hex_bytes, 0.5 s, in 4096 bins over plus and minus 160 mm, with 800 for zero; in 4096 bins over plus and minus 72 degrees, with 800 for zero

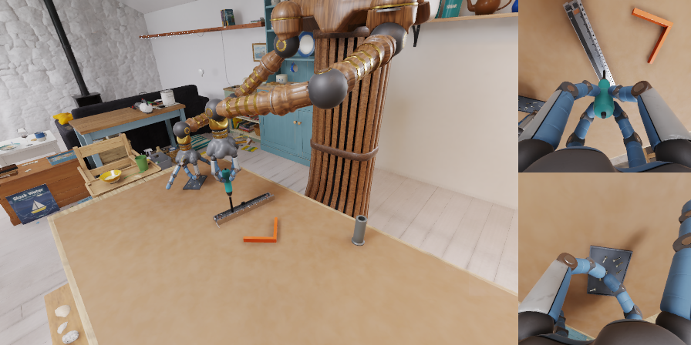R -414 683 1199, 0 100 0, -72 0 70, 4, tips 0 -12 163, 146 0 158, 0 12 163, -146 0 157. L -173 525 921, 1 100 -1, 82 -1 -57, 29, tips 0 22 178, 24 -1 178, 0 -27 177, -25 0 178. Base. Camera 737, -4 49 87, 100 7 0

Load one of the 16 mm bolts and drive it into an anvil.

800800800800800800FB28008008008008008008008008008008008008027FE809800800800ED9800800800800800800800800800800800800800800800
